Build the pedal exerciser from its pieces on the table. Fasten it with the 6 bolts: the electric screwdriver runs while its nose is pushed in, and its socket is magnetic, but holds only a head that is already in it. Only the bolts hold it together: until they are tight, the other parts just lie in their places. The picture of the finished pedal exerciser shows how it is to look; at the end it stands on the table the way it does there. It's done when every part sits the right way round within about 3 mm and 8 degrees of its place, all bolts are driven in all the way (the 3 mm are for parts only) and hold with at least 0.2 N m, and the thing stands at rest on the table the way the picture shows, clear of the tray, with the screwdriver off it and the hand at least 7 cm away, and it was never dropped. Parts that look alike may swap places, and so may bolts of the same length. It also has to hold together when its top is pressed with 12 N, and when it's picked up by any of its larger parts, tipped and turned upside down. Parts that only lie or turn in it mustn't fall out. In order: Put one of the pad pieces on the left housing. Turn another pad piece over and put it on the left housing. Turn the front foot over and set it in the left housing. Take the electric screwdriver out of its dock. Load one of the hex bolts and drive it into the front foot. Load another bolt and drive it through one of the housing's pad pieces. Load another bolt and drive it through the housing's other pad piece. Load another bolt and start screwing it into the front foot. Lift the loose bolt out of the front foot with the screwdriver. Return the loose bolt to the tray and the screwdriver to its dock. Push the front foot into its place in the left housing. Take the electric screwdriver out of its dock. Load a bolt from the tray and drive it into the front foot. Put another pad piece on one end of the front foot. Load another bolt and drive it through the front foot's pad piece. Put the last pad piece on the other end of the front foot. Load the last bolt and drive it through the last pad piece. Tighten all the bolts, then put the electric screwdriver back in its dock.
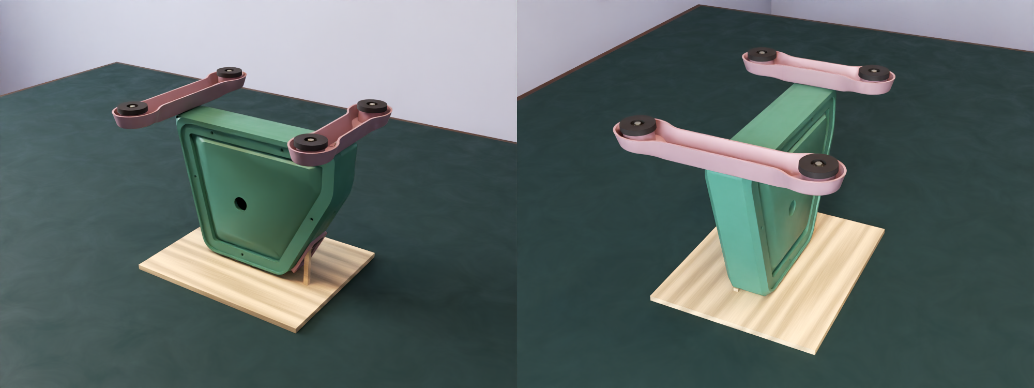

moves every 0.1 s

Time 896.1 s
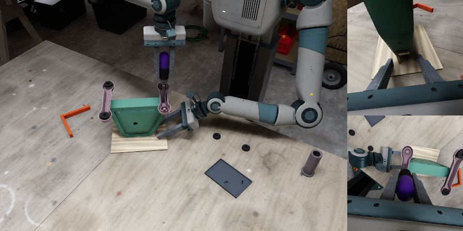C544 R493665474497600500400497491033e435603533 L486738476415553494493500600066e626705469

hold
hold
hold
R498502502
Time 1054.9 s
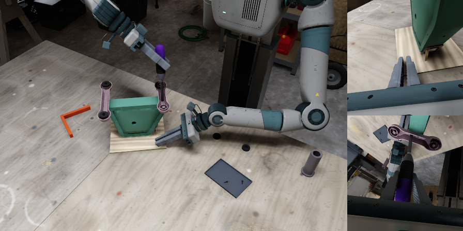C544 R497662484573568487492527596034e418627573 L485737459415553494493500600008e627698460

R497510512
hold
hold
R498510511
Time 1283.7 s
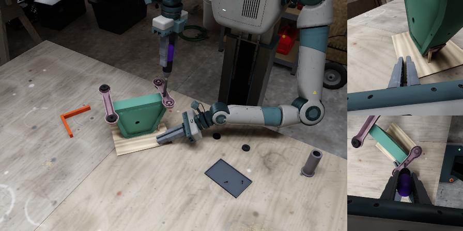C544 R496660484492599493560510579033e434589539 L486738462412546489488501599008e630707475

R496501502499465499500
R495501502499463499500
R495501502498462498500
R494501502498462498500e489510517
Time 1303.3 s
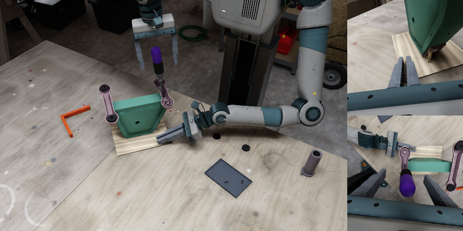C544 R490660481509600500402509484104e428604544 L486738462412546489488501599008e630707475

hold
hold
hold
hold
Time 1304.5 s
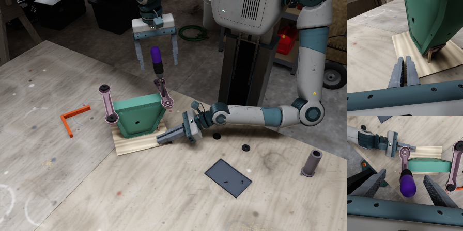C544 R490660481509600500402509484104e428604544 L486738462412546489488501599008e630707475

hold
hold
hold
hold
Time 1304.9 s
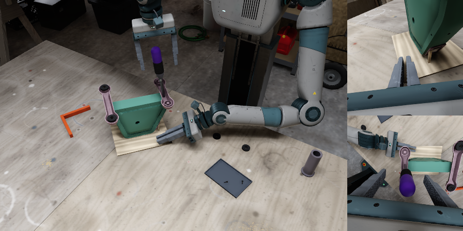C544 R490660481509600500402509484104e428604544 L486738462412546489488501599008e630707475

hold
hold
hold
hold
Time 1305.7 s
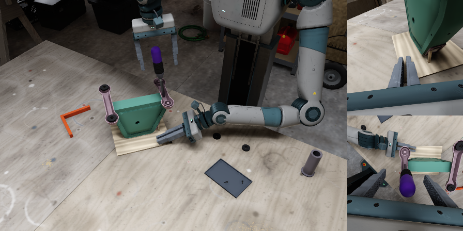C544 R490660481509600500402509484104e428604544 L486738462412546489488501599008e630707475

hold
hold
hold
hold
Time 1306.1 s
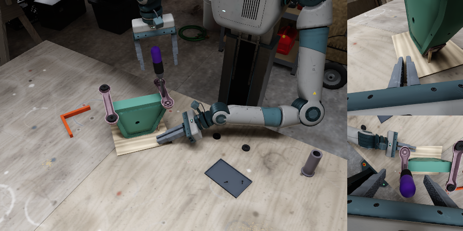C544 R490660481509600500402509484104e428604544 L486738462412546489488501599008e630707475

hold
hold
hold
hold
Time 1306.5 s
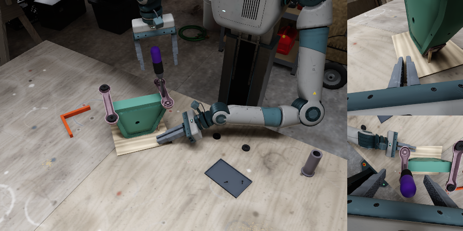C544 R490660481509600500402509484104e428604544 L486738462412546489488501599008e630707475

hold
hold
hold
hold
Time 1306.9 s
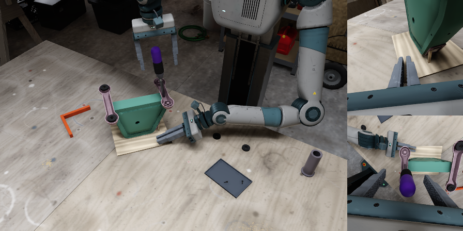C544 R490660481509600500402509484104e428604544 L486738462412546489488501599008e630707475

hold
hold
hold
hold
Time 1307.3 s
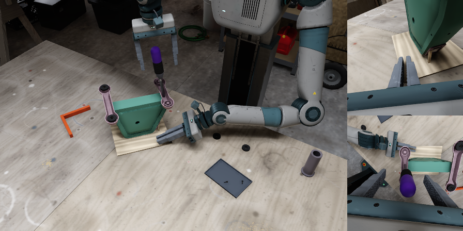C544 R490660481509600500402509484104e428604544 L486738462412546489488501599008e630707475

hold
hold
hold
hold
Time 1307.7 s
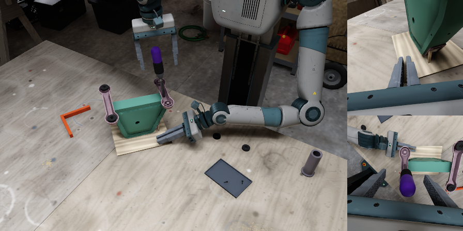C544 R490660481509600500402509484104e428604544 L486738462412546489488501599008e630707475

hold
hold
hold
hold
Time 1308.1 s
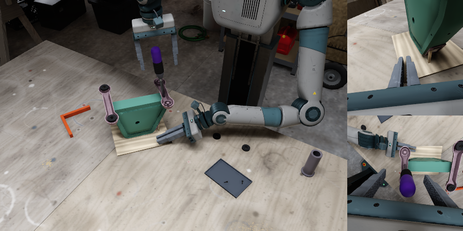C544 R490660481509600500402509484104e428604544 L486738462412546489488501599008e630707475

hold
hold
hold
hold
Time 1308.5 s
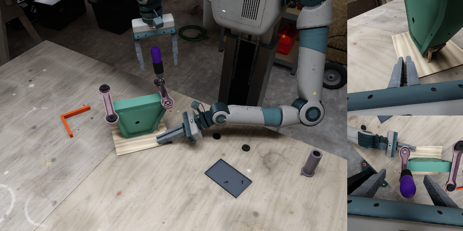C544 R490660481509600500402509484104e428604544 L486738462412546489488501599008e630707475

hold
hold
hold
hold
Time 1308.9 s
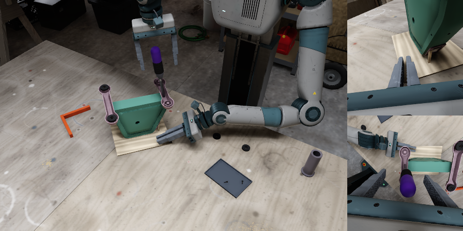C544 R490660481509600500402509484104e428604544 L486738462412546489488501599008e630707475

hold
hold
hold
hold
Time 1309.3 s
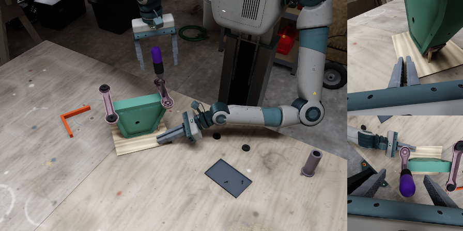C544 R490660481509600500402509484104e428604544 L486738462412546489488501599008e630707475

hold
hold
hold
hold
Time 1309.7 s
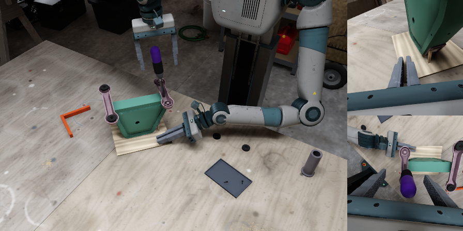C544 R490660481509600500402509484104e428604544 L486738462412546489488501599008e630707475

hold
hold
hold
hold
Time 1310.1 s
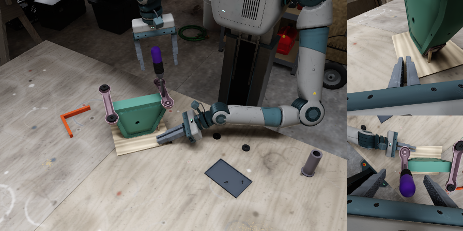C544 R490660481509600500402509484104e428604544 L486738462412546489488501599008e630707475

hold
hold
hold
hold
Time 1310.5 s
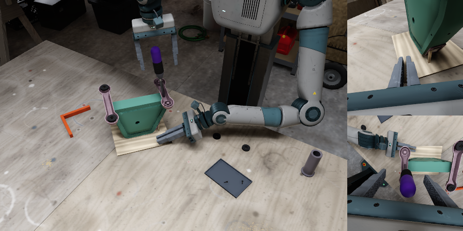C544 R490660481509600500402509484104e428604544 L486738462412546489488501599008e630707475

hold
hold
hold
hold
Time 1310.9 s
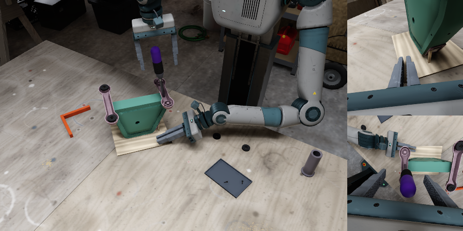C544 R490660481509600500402509484104e428604544 L486738462412546489488501599008e630707475

hold
hold
hold
hold
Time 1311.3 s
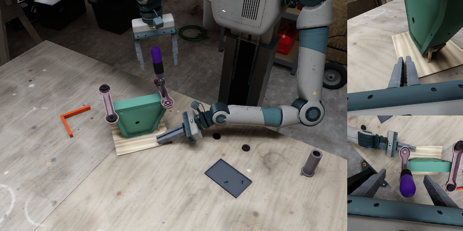C544 R490660481509600500402509484104e428604544 L486738462412546489488501599008e630707475

hold
hold
R499500500500500499460
R498500500500500499460
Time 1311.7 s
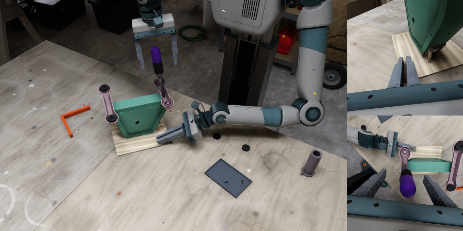C544 R490660481510600500402510484086e428604544 L486738462412546489488501599008e630707475

R496500501500500498460
R495500502
R495500502499500498500
hold
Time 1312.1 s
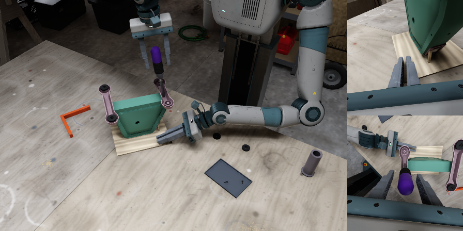C544 R488660481511599500402511484062e427604546 L486738462412546489488501599008e630707475

hold
hold
hold
R499500500500500500460
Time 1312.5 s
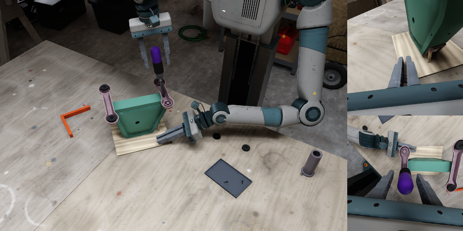C544 R488660482512599499402512484062e427605547 L486738462412546489488501599008e630707475

R499500500500500500460
R499500500500500500460
R498501499500500500490
R498501499500500500490
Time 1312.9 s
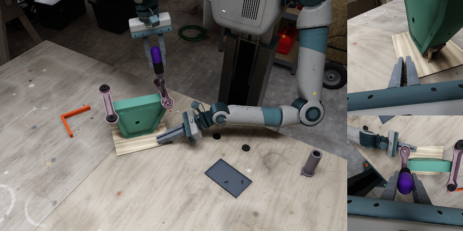C544 R488660482513599499402512484033e427605547 L486738462412546489488501599008e630707475

R499501499500500501490
hold
R499501499500500501500
hold
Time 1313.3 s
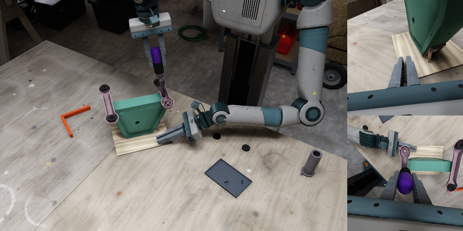C544 R488660482512599500402512484033e427605547 L486738462412546489488501599008e630707475

hold
hold
hold
hold
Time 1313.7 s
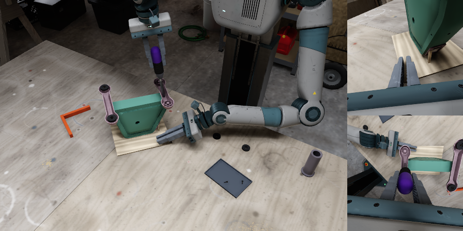C544 R488660482513599500402512484033e427605547 L486738462412546489488501599008e630707475

hold
hold
hold
R500501499499500502500
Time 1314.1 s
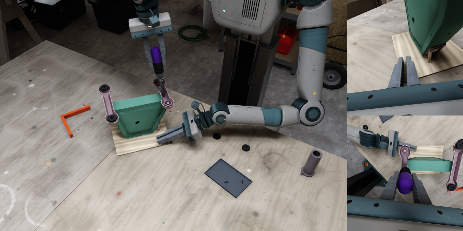C544 R488660482512599500402512484033e427605547 L486738462412546489488501599008e630707475

R502500499499500503500
R505500499499500505500
R507500499499500506500
R507500499499500507500
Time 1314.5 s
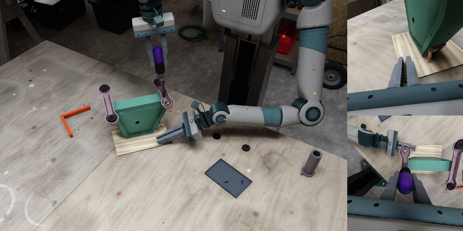C544 R489659482509600501402509484032e428603544 L486738462412546489488501599008e630707475

R507500498499500507500
R506501498499500506500
R506501498499500506500
R504500499498500505500
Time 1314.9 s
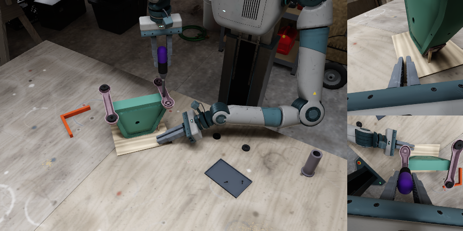C544 R493659482501600502401501484033e431601540 L486738462412546489488501599008e630707475

R502500500
hold
hold
hold
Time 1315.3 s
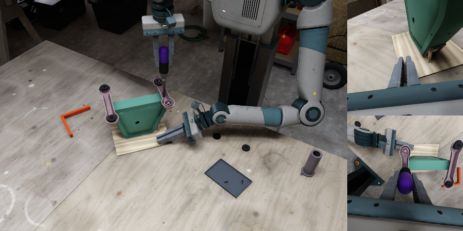C544 R493659482499600501401499484033e432600539 L486738462412546489488501599008e630707475

hold
hold
hold
hold
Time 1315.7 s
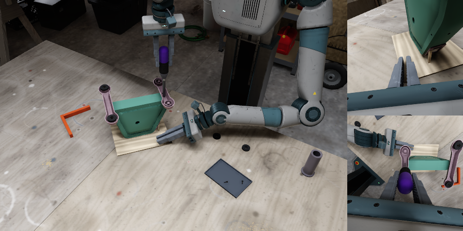C544 R493659482499600501401499484033e432600538 L486738462412546489488501599008e630707475

hold
hold
hold
hold
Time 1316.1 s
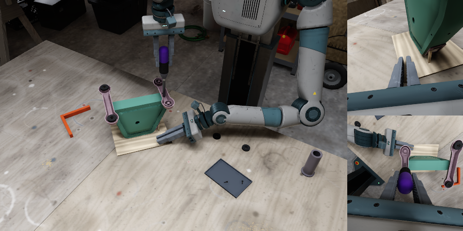C544 R493659482499600501401499484033e432600538 L486738462412546489488501599008e630707475

hold
hold
hold
R498500500
